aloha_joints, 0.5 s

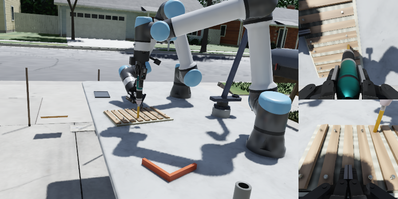R joints -5 22 133 132 34 62, 449 -119 37, -15 84 -52, 98 18 0, 0. L joints 28 15 96 110 90 28, 502 31 196, 0 1 -100, 0 100 1, 30. Camera 846 1185 443, -31 -91 -26, -95 31 7
[0.492, 0.255, 1.675, 1.927, 1.574, 0.493, 0.35, -0.088, 0.390, 2.322, 2.309, 0.597, 1.088, 0.00]

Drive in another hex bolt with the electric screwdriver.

[0.498, 0.226, 1.665, 1.893, 1.570, 0.498, 0.23, -0.084, 0.400, 2.325, 2.337, 0.607, 1.105, 0.00]
